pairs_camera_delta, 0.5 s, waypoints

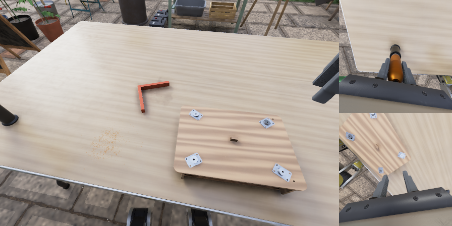R 290 -47 289, 0 62 79, 52 -67 53, 40. L -563 -64 424, 0 62 79, 94 27 -21, 30. Base. Head 0 52. Camera 443, 0 -62 -79

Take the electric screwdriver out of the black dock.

R: position x=+1 y=+0 z=+0 grip=-1 | L: position x=+1 y=-43 z=-55 rotation rx=-0.1 ry=+0.1 rz=+0.4 grip=-30 | base forward=+0 left=+0 turn_left=+0.0 | head pan=-0.1 tilt=+0.0
